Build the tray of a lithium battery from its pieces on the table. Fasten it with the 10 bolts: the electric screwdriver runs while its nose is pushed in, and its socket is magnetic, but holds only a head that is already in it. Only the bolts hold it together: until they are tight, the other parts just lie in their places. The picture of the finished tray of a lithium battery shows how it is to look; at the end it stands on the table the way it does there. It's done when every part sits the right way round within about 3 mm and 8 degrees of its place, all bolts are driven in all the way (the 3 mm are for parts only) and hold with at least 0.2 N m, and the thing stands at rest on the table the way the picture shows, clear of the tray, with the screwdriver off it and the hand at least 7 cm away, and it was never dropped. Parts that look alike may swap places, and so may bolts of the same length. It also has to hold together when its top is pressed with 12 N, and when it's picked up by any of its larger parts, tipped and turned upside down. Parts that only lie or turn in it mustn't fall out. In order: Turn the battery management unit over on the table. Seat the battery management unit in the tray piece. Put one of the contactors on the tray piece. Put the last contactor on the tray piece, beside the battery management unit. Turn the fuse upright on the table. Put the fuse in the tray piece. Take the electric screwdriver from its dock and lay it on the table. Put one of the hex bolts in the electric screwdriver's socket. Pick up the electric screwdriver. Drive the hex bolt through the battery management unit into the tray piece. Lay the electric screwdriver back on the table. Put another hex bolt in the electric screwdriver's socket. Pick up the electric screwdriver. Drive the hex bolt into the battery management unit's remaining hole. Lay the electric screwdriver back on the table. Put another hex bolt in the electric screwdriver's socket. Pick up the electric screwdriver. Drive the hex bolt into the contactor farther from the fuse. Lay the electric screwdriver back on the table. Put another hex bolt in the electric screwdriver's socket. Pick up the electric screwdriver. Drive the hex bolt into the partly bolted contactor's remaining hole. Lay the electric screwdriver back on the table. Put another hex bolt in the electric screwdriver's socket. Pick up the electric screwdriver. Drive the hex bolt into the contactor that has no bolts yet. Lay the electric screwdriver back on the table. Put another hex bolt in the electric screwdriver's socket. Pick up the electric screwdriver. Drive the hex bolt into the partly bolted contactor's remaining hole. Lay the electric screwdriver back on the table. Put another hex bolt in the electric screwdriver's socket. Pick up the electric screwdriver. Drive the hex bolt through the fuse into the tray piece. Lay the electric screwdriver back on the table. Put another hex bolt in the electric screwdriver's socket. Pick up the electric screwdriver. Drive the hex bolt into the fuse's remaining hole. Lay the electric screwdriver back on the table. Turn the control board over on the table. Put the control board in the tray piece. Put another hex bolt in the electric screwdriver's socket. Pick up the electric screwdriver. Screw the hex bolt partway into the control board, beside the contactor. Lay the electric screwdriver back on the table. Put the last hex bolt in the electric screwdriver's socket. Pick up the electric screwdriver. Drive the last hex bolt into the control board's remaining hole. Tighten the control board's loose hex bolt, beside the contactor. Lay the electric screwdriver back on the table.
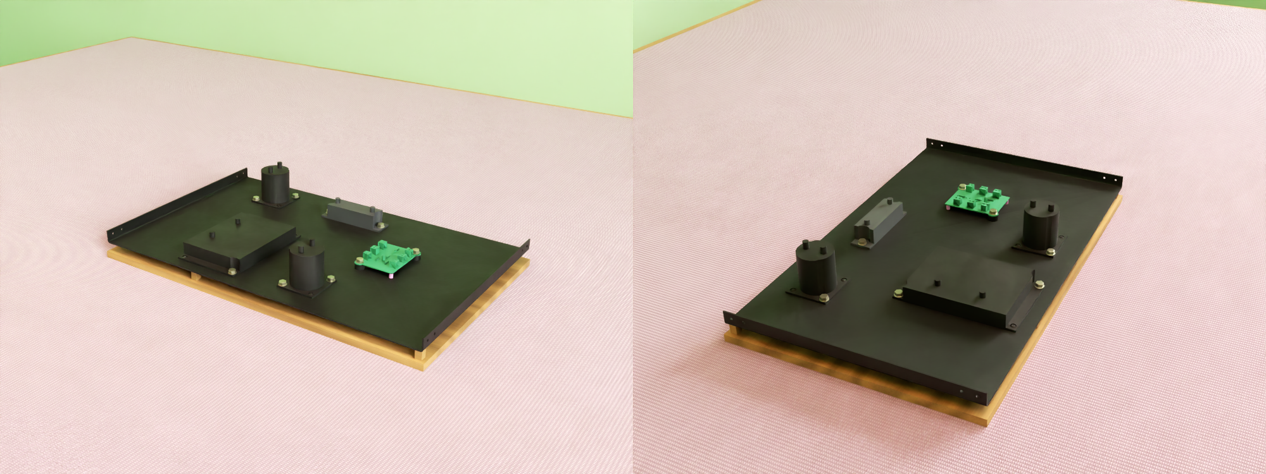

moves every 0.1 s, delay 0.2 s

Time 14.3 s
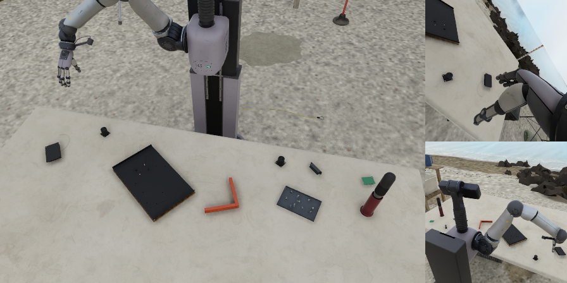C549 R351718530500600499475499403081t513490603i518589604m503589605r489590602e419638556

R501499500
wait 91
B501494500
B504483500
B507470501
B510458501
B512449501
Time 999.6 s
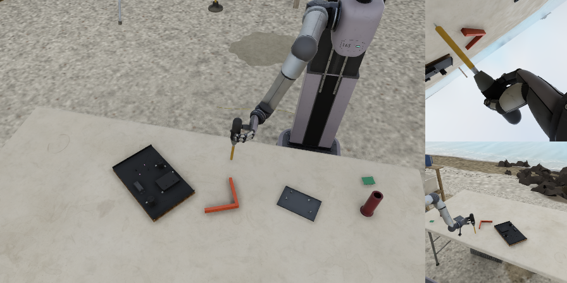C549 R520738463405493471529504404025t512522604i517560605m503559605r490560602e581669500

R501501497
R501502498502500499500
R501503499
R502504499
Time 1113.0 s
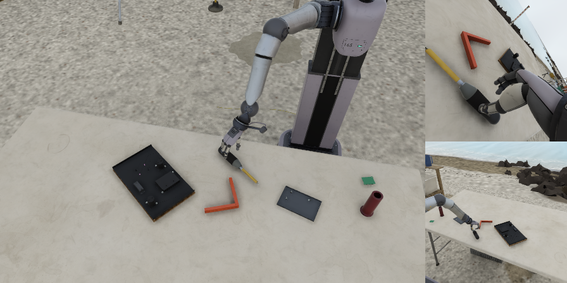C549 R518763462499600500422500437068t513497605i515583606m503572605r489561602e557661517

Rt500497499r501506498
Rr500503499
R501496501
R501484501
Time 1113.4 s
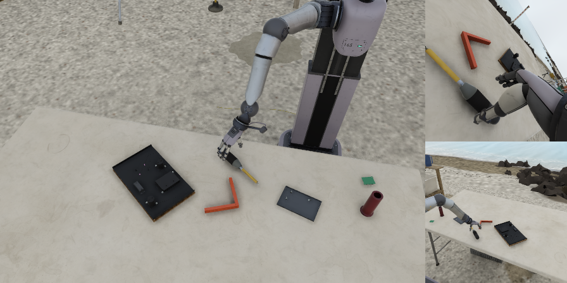C549 R518763462499600500422500437081t513490603i517588605m503589605r490588603e557661517

R500474501
R500476501
R501486501
hold
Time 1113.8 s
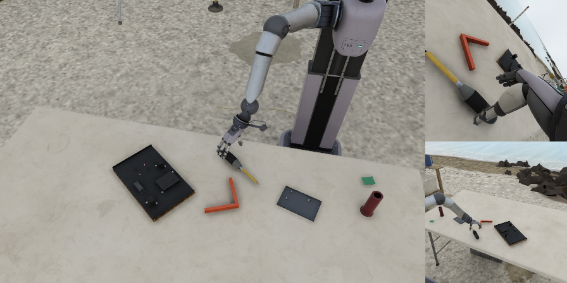C549 R518758462499600500422499437081t513489603i517589604m504589605r489590602e558655517

hold
hold
hold
hold
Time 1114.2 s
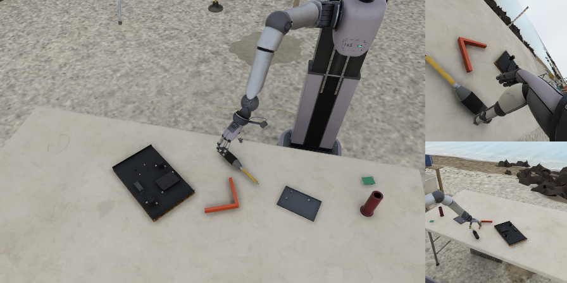C549 R518756462499600500422500437081t513489603i517589604m504589605r489590602e559654517

Re498501502
R504502500
R509507499500499499500e493507505
R515513498501498498500e489513508
R519516497501497498500e486518512
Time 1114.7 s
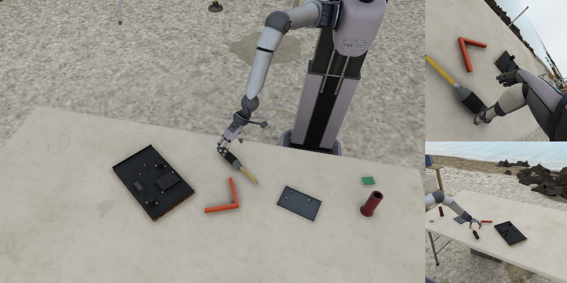C549 R519757462500600500422500437081t513489603i517589604m504589605r489590602e558655518

R521516496500497497500e483521516
R519512495e481523521
R512505495e480524524
R503498498e480523527
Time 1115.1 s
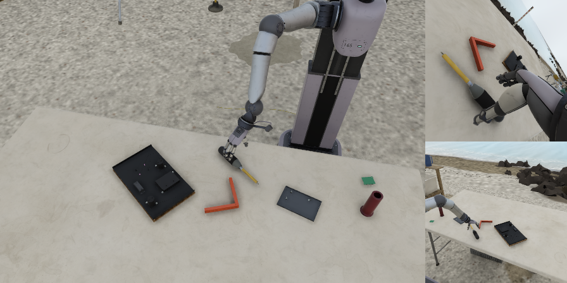C549 R525762460503600501425503434081t513489603i517589604m504589605r489590602e552662523

R494492500499501501500e482521529
R486487503499502502500e484518529
R482484505499502503500e487515527
R482483506500503503500e490510524
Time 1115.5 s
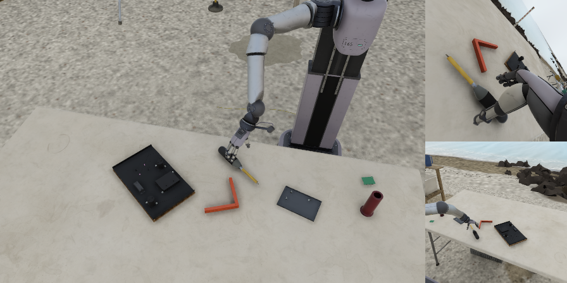C549 R524761460502600501424502435081t513489603i517589604m504589605r489590602e546669532

R485486506
R490490504
hold
hold
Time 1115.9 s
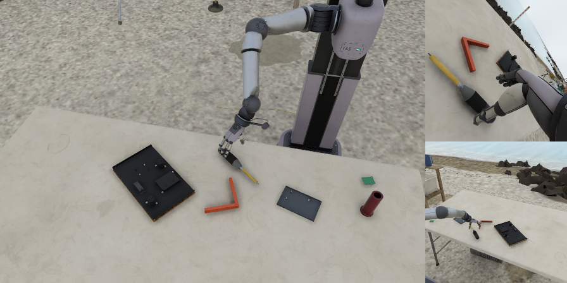C549 R518757462500600501422500437081t513489603i517589604m504589605r489590602e543672538

hold
R501499501
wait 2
R501501500
R502511501
R502523501
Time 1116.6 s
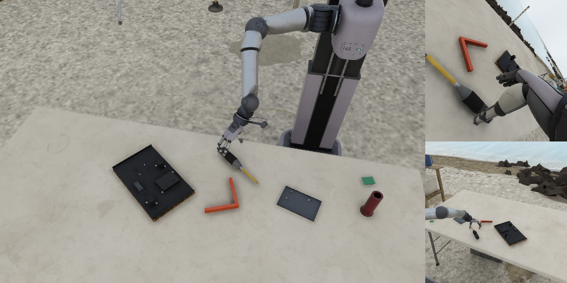C549 R518756462500600501422500437081t513489603i517589604m504589605r489590602e543671539

R502522501
hold
R502504501
hold
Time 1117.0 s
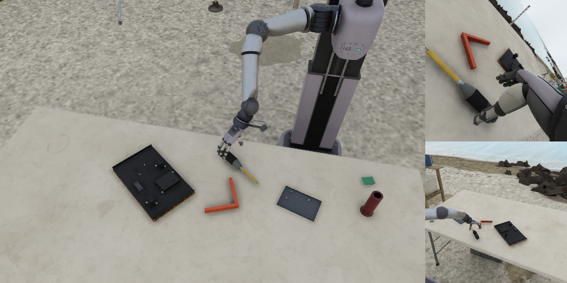C549 R518763462500600501422500437081t513489603i517589604m504589605r489590602e544674536

hold
hold
hold
hold
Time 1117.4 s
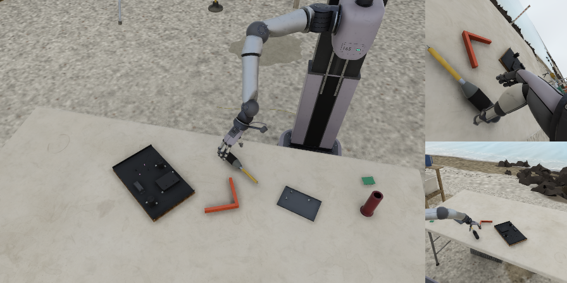C549 R518763462500600501422500437081t513489603i517589604m504589605r489590602e544674536

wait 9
R501504500500501501500t500511501i500494501m500494500r500493500
R501515501t500516501i500488501m500488500r500488500
R501525501500502500500i500488501r500488500
R501528501500502500500t500505500m500490500r500495500
R502527501500502500500t500502500i500499499m500495500r500495500
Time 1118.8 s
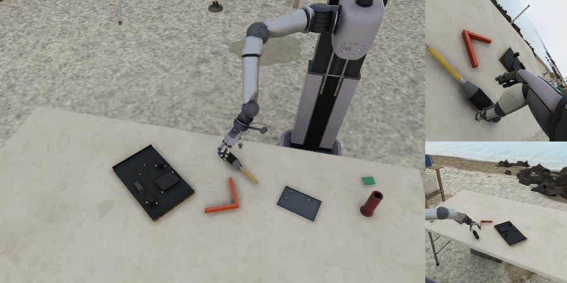C549 R518766462499600501422500438067t513501604i517580607m504581606r489581602e545676534

R502523501m499500500r500496500
R502518501i500498500m500499500
R502510501
Rm500498500
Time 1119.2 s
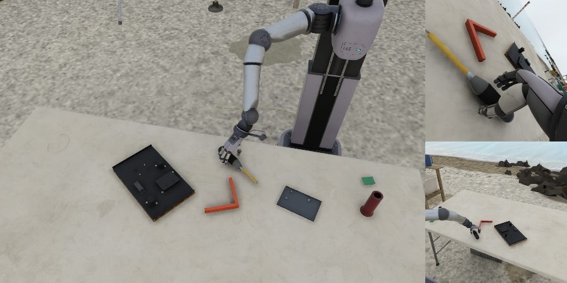C549 R519776463499600501421500439059t513505604i517576605m503576606r490575602e548681530

R501500500
Rt500505500i500497500m500495500r500495500
hold
Rt500505500i500496500m500495500r500495500
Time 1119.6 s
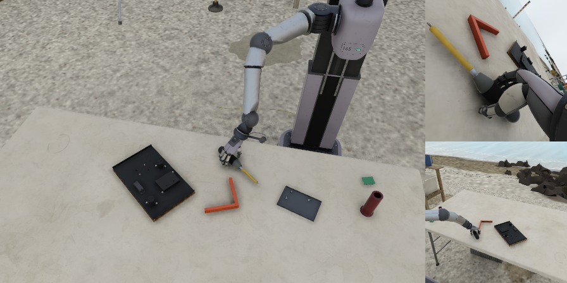C549 R519778463499600501421500439056t513505604i517574606m503574606r490574602e548682529

Rt500505500i501496500m500495500r500495500
Rt500505500i501496500m500495500r500495500
Ri500496500m500495500r500495500
Rt500504500i500495500m500494500r500495500
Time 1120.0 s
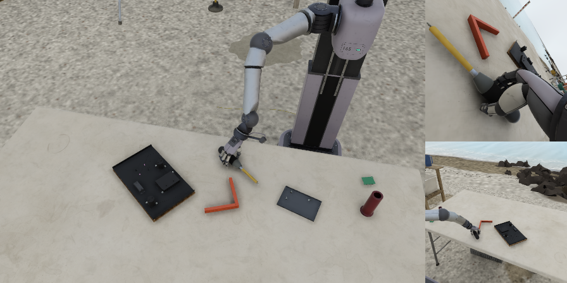C549 R519778463499600501421500439045t513511604i518569606m503567606r490567602e548682529

Rt500504500i500495500m500494500r500495500
Ri500494500m500494500r500495500
Rt500504500i500494500m500494500r500495500
Rt500499500i500494500m500499500r500499500
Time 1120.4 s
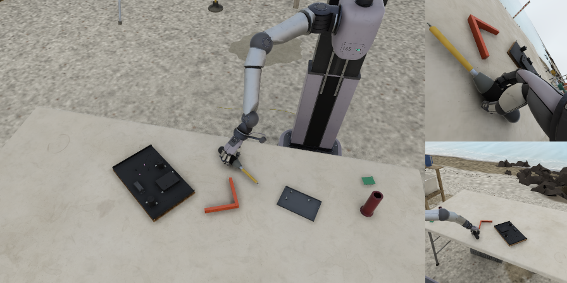C549 R519778462499600501421500439034t513516604i518564606m503561606r490562602e548682529

Ri500494500m500500499r500501500
Rt500505499i500497499m500497499r500499500
Rt501521495i499490497m500492498r500497499
Rt503534488i499483494m500488496r500495499
